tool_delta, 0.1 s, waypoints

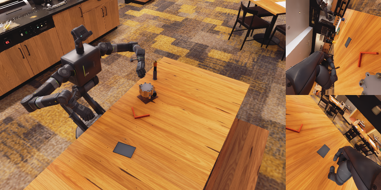R -389 1080 950, 0 100 0, 97 0 -22, 9, tips 18 30 107, 18 64 108, 7 44 74, -10 40 66, -21 39 60. L -15 1099 1411, 41 80 -44, 41 27 87, 0, tips 18 -37 106, 20 -52 108, 7 -45 63, -10 -43 56, -22 -42 51. Base. Camera 1383, -1 67 74, 100 2 0

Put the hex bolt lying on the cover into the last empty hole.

R500500500500500501501t500499500i500500500m500500499r500500499l500500499 L502500507507495519500t500496498i501505497m500500500r500500500l501501501 B500500500
